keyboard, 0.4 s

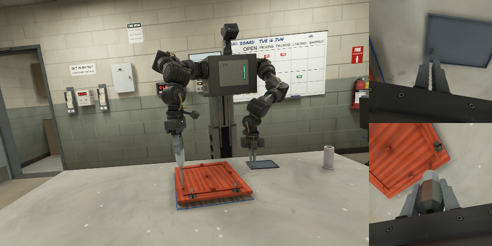R -40 209 662, 1 100 0, -27 0 -96, 34. L 334 376 885, 0 100 0, 99 0 -15, 7. Base. Camera 428, -1 16 99, 100 9 0

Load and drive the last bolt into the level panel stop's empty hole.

R> d1 f4 s1 x10
